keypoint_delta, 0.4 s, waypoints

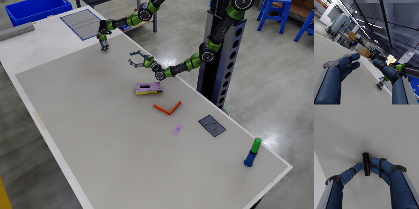R -440 1217 1804, 0 100 0, 63 0 -78, 19, tips 0 -19 145, 12 17 147, -12 18 147. L -176 1046 1428, -97 -22 8, 19 -56 81, 30, tips 0 24 146, 12 -23 147, -12 -23 147. Base. Camera 1995, 0 73 69, 100 0 0

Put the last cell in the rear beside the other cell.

R500500500506500492492500509t500505500i500495500m500495500 L500500500t500500500i500500500m500500500 B500500500
